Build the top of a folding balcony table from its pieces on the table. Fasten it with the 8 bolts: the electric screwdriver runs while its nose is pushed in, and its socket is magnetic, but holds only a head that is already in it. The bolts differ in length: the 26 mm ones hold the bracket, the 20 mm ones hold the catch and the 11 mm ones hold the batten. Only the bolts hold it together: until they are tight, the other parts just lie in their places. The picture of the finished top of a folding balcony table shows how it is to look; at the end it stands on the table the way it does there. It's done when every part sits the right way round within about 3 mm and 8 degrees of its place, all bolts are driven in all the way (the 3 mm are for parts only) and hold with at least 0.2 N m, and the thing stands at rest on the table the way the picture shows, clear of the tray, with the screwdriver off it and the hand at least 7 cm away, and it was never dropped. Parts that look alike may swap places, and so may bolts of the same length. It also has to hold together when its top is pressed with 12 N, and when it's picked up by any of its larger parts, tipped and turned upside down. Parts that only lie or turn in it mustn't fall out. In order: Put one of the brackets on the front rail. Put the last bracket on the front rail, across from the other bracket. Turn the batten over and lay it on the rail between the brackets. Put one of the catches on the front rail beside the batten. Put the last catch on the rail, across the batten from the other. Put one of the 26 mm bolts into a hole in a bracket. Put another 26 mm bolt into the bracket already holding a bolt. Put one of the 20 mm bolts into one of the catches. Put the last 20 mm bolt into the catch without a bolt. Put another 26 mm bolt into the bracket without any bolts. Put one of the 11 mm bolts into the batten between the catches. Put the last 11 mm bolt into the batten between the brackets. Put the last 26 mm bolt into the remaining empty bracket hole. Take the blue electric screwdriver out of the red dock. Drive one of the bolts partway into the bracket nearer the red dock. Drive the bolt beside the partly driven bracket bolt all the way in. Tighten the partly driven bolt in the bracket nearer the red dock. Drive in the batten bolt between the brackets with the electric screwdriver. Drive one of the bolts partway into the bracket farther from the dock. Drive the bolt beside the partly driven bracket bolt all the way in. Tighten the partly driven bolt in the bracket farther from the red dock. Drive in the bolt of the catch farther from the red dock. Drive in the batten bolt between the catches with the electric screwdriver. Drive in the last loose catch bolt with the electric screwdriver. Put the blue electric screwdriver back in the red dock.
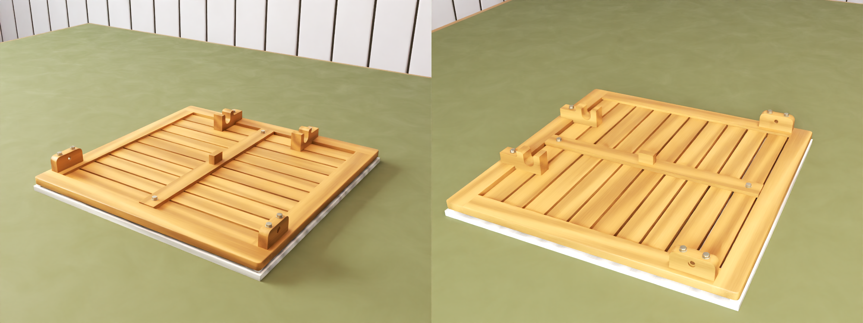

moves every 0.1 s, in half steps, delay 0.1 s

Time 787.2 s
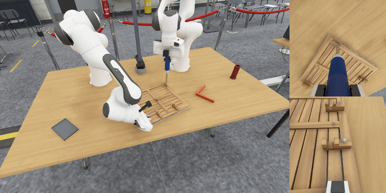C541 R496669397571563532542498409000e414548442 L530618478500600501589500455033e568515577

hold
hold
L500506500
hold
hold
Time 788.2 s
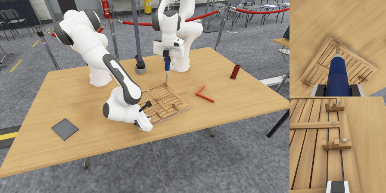C541 R496669397571563532542498409000e414548442 L530618478500600500589500455033e568515577

hold
hold
hold
L502508500
hold
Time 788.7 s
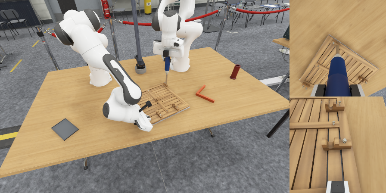C541 R496669397571563532542498409000e414548442 L530619478500600500589500455033e568515577

hold
hold
hold
L500508502
hold
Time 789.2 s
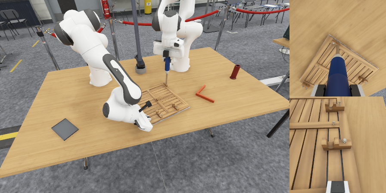C541 R496669397571563532542498409000e414548442 L530619478500600500589500455033e568514577

hold
L500506500
hold
hold
hold
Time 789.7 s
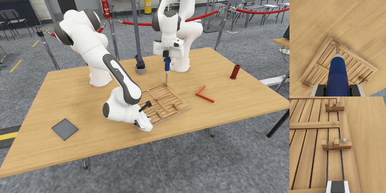C541 R496669397571563532542498409000e414548442 L530619478500600500589500455033e568514577

hold
hold
hold
L500508500
hold
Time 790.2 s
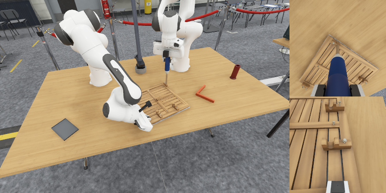C541 R496669397571563532542498409000e414548442 L530619478500600500589500455033e568514577

hold
hold
hold
L500508502
hold
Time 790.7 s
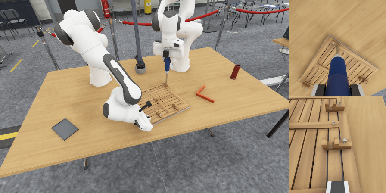C541 R496669397571563532542498409000e414548442 L530619478500600501589500455033e568514576

hold
hold
hold
hold
hold
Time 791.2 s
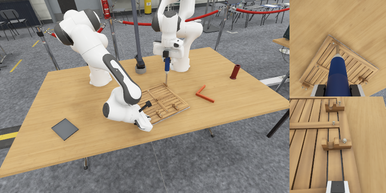C541 R496669397571563532542498409000e414548442 L530620478500600500589500455033e568514576

hold
hold
hold
hold
L500508500
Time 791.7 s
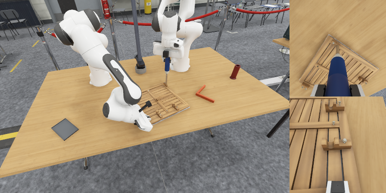C541 R496669397571563532542498409000e414548442 L530620478500600500590500456033e568514577

L500506500
hold
hold
hold
hold
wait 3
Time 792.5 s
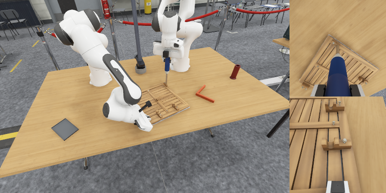C541 R496669397571563532542498409000e414548442 L530620478500600500589500455033e568514576

hold
hold
hold
hold
hold
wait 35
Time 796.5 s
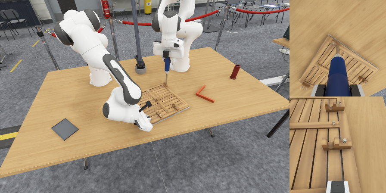C541 R496669397571563532542498409000e414548442 L530620478500600500589500455033e568514576

hold
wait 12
L500504502
L500502502
L502498500
L502494500
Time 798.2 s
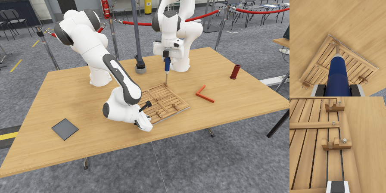C541 R496669397571563532542498409000e414548442 L530619478500600500589500455033e568514577

L500488500
L500480500
L498472502
L496470504
L491478509
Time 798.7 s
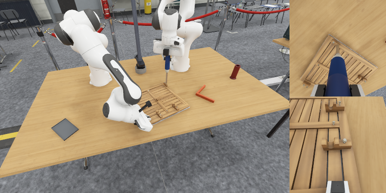C541 R496669397571563532542498409000e414548442 L530616478500600500589500455033e569515579

L487488513
L487496513
L491498511
hold
L498498502
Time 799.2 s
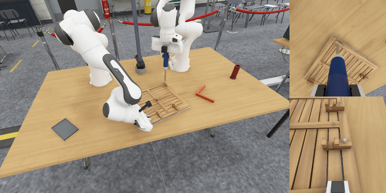C541 R496669397571563532542498409000e414548442 L527613481500600500589500455033e570517583

hold
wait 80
L500500500
L500502502
L500508504
L501512506
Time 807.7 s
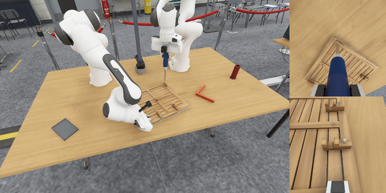C541 R496669397571563532542498409000e414548442 L527613481500600500589500455033e570517583

L503512506
L502510504
L500510502
L500508502
L500508500
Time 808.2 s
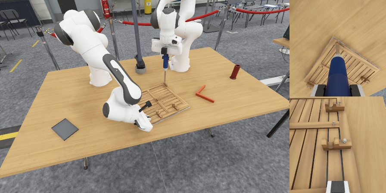C541 R496669397571563532542498409000e414548442 L527617482500600500589500455033e570517583

L500506500
L500506500
L500506500
hold
hold
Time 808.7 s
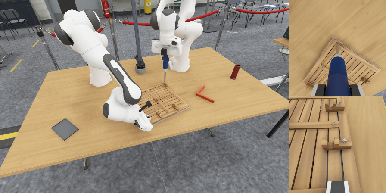C541 R496669397571563532542498409000e414548442 L527618482500600500589500455033e570516582

hold
hold
hold
hold
hold
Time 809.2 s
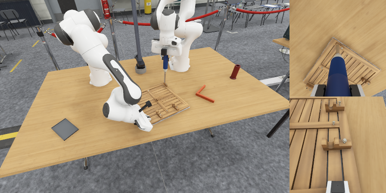C541 R496669397571563532542498409000e414548442 L527618482500600500589500455033e570516581

hold
hold
hold
hold
hold
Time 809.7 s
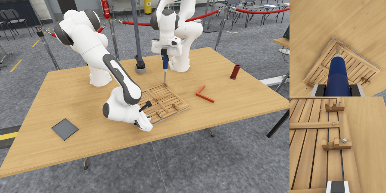C541 R496669397571563532542498409000e414548442 L527618482500600500589500455033e570516581

hold
hold
hold
hold
hold
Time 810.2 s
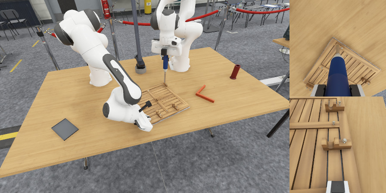C541 R496669397571563532542498409000e414548442 L527618482500600500589500455033e570516581

hold
L502506500
L502508500
hold
hold
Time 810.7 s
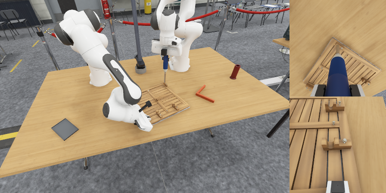C541 R496669397571563532542498409000e414548442 L527618482500600500589500455033e570516581

hold
hold
hold
hold
hold
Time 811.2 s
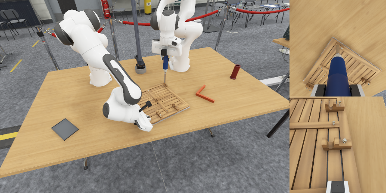C541 R496669397571563532542498409000e414548442 L528619482500600500589500455033e570516581

hold
hold
hold
hold
hold
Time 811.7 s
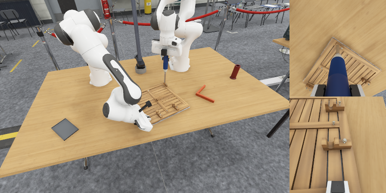C541 R496669397571563532542498409000e414548442 L528619482500600500589500455033e570516581

hold
hold
hold
hold
hold
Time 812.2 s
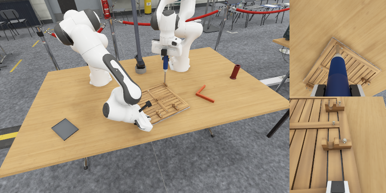C541 R496669397571563532542498409000e414548442 L528619482500600500589500455033e570516581

hold
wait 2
L500506500
L500508500
hold
L500506500
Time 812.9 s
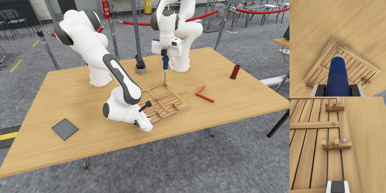C541 R496669397571563532542498409000e414548442 L527619482500600500589500455033e570516581

hold
hold
L500508502
hold
hold
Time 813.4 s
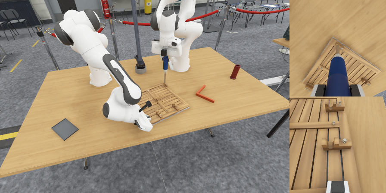C541 R496669397571563532542498409000e414548442 L527619482500600500589500455033e569516581

hold
hold
hold
hold
hold
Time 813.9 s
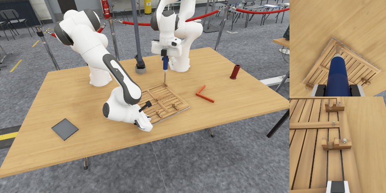C541 R496669397571563532542498409000e414548442 L527619482500600500589500455033e569516581

L500506500
L502508500
hold
hold
hold
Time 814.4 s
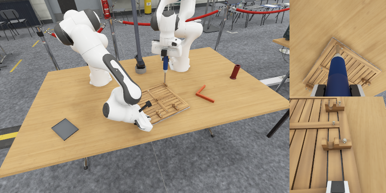C541 R496669397571563532542498409000e414548442 L527620482500600500589500455033e569516580

hold
hold
L500506502
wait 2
L500508500
hold
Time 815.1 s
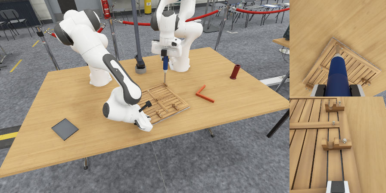C541 R496669397571563532542498409000e414548442 L527620482500600500589500455033e569516580

hold
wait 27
L500504502
L500502502
L500498500
L502494500
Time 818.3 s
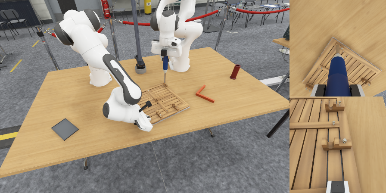C541 R496669397571563532542498409000e414548442 L527619482500600500589500455033e569516580

L502486500
L500476500
L491470495
L483472490
L464482478
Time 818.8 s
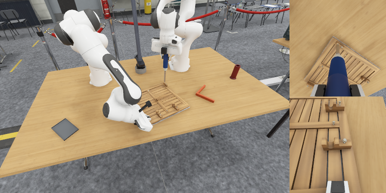C541 R496669397571563532542498409000e414548442 L527615482500600500589500455033e570517583

L442490466
L425500455
L417504452
L417506450
L421508452
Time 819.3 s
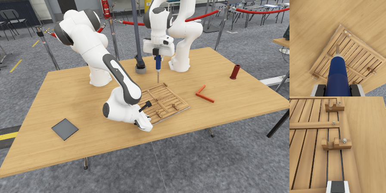C541 R496669397571563532542498409000e414548442 L512614473501600500589500455033e564512567

L436512458
L453516469
L470514481
L481508490
L491504495
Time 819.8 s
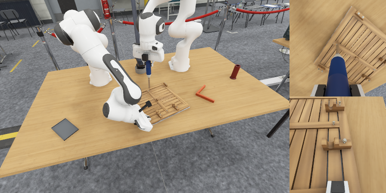C541 R496669397571563532542498409000e414548442 L497617464500600500589500455033e559511548

hold
hold
hold
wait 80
L500502502
L502508504
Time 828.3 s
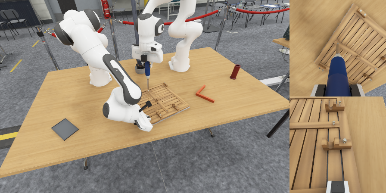C541 R496669397571563532542498409000e414548442 L496618463500600500589500455033e559511547

L505512506
L504512504
L502510502
L500508500
L498506498
